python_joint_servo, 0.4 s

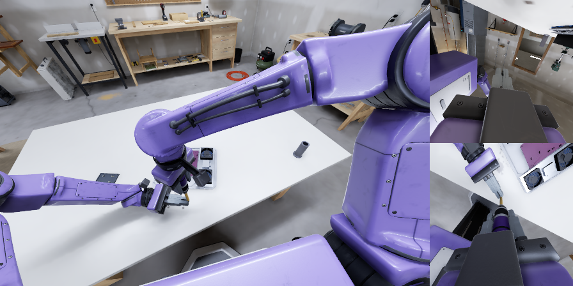R joints 149 9 63 113 -14 -75 46, 327 34 263, 0 0 -100, 78 -63 0, 32. L joints 106 34 23 110 63 -77 42, 331 47 111, -33 -95 -1, 95 -33 0, 3. Torso joints 700. Base. Camera 126 -17 653, 64 -15 -75, -22 -97 0
right.servo_j([2.597, 0.149, 1.100, 1.966, -0.249, -1.317, 0.798])
right.gripper.move(0.032)
left.servo_j([1.858, 0.586, 0.400, 1.917, 1.100, -1.347, 0.740])
left.gripper.move(0.003)
torso.move(0.700)
base.move(0.000, 0.000, 0.000)

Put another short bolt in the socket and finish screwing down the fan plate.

right.servo_j([2.596, 0.147, 1.098, 1.972, -0.256, -1.308, 0.798])
right.gripper.move(0.000)
left.servo_j([1.830, 0.580, 0.411, 1.900, 1.104, -1.353, 0.732])
left.gripper.move(0.006)
